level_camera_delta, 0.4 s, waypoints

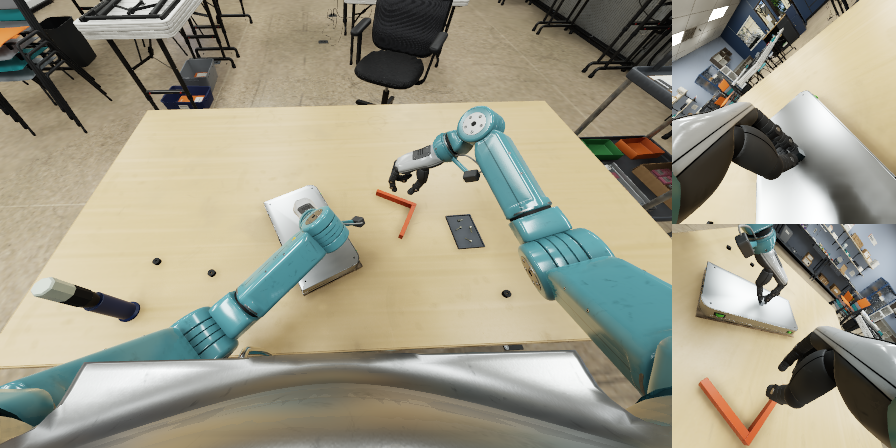R 180 483 417, 0 100 0, -97 0 23, 15, tips 16 26 124, 15 67 125, 6 44 74. L -76 551 347, -8 99 14, 52 16 -84, 0, tips 16 -36 123, 24 -49 125, 6 -51 124. Base. Head -1 58. Camera 1368, 0 85 53, 100 0 0

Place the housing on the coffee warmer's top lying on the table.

R522506481500500500499t500500500i500500500m500500500 L500499500500500499500t500498500i500501500m500501500 B500500500
